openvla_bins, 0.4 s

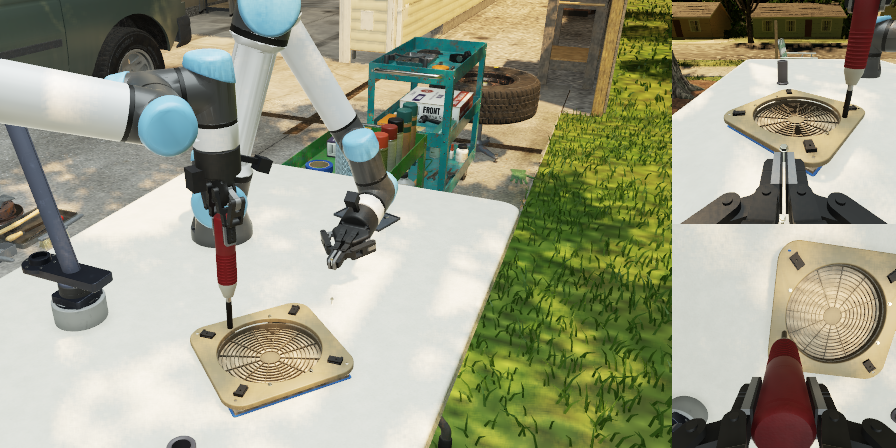R -192 6 1117, 0 90 44, 58 36 -73, 35. L 0 70 1309, -38 56 -74, -92 -18 35, 2. Camera 732, 1 -90 -44

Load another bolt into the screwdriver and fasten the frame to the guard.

128 123 126 128 128 128 77 128 128 128 128 128 128 0
